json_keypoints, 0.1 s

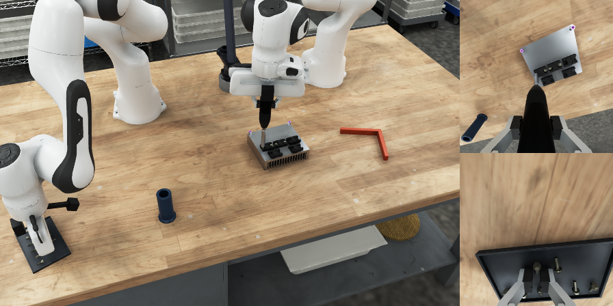R 526 -683 16, 0 0 -100, 97 22 0, 9. L 415 -37 213, 0 0 -100, 34 94 0, 34. Camera 1307 -427 917, -70 22 -68, 30 95 0
{"right": {"points": [525.6, -682.9, 135.6, 511.8, -686.1, 15.5, 539.8, -679.7, 15.6]}, "left": {"points": [415.7, -36.7, 332.9, 424.7, -11.4, 212.9, 406.3, -61.7, 212.9]}}

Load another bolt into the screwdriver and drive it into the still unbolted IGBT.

{"right": {"points": [525.7, -682.8, 134.8, 511.6, -686.0, 14.8, 540.2, -679.5, 14.8]}, "left": {"points": [415.4, -36.7, 330.9, 418.9, -27.2, 210.9, 412.0, -46.0, 210.9]}}
